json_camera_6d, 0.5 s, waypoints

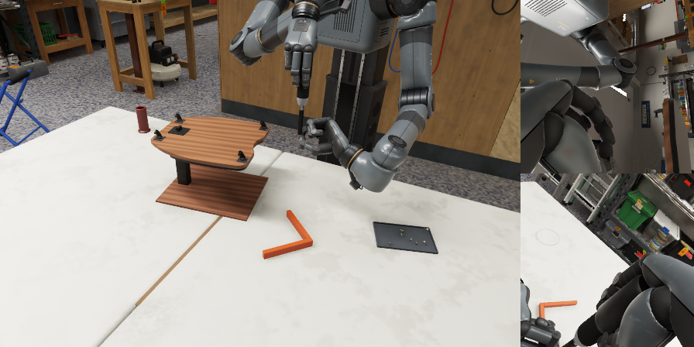R 103 -223 869, 0 87 50, -31 47 -82, 17, tips 8 28 122, 25 63 124, 6 61 124, -14 43 56. L 99 -99 953, -98 -6 20, -13 92 -38, 0, tips 18 -40 107, 24 -51 109, 6 -44 67, -13 -42 59. Base. Camera 1406, 2 -84 -54
{"right": {"position": [0.103, -0.223, 0.869], "rotation": [0.950, 0.155, -0.271, -0.312, 0.473, -0.824], "gripper": 0.017, "thumb": [0.008, 0.028, 0.122], "index": [0.025, 0.063, 0.124], "middle": [0.006, 0.061, 0.124], "ring": [-0.014, 0.043, 0.056]}, "left": {"position": [0.099, -0.099, 0.953], "rotation": [0.166, 0.396, 0.903, -0.131, 0.916, -0.378], "gripper": 0.000, "thumb": [0.018, -0.040, 0.107], "index": [0.024, -0.051, 0.109], "middle": [0.006, -0.044, 0.067], "ring": [-0.013, -0.042, 0.059]}, "base": [0.000, 0.000, 0.000]}

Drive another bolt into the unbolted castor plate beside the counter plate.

{"right": {"position": [0.104, -0.224, 0.868], "rotation": [0.950, 0.156, -0.270, -0.312, 0.471, -0.825], "gripper": 0.003, "thumb": [0.018, 0.063, 0.108], "index": [0.023, 0.044, 0.116], "middle": [0.006, 0.045, 0.116], "ring": [-0.013, 0.043, 0.056]}, "left": {"position": [0.100, -0.092, 0.957], "rotation": [0.164, 0.397, 0.903, -0.132, 0.916, -0.378], "gripper": 0.000, "thumb": [0.019, -0.042, 0.106], "index": [0.024, -0.049, 0.107], "middle": [0.006, -0.044, 0.068], "ring": [-0.013, -0.042, 0.061]}, "base": [0.000, 0.000, 0.000]}
